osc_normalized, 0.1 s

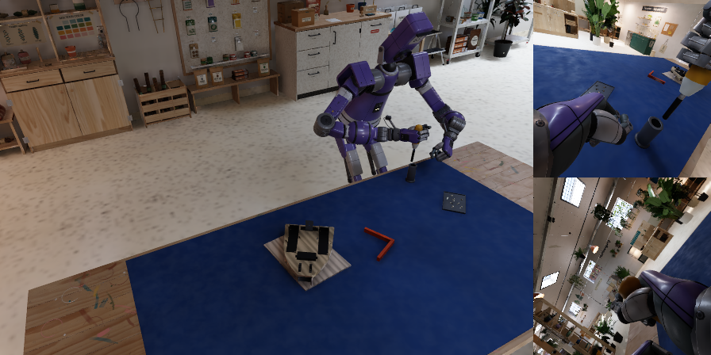R 465 -41 279, 21 97 11, 97 -22 8, 0, tips 35 62 104, 20 36 73, 5 36 72, -9 32 69. L 462 6 101, -33 -65 -69, -93 32 14, 0, tips 35 -65 102, 21 -42 64, 5 -40 64, -10 -38 58. Base. Camera 1635 -1396 1104, -77 33 -54, 42 91 -5

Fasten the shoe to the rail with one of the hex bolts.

[0.000, 0.000, 0.002, 0.000, 0.000, 0.000, 1.00, 0.000, 0.000, 0.000, 0.000, 0.000, 0.000, 0.000, 0.000, 0.000, 0.000, 0.000, 0.000, 0.000, 0.000, 0.000, 0.000, 0.000, 0.000, 1.00, 0.000, 0.000, 0.000, 0.000, 0.000, 0.000, 0.000, 0.000, 0.000, 0.000, 0.000, 0.000, 0.000, 0.000, 0.000]
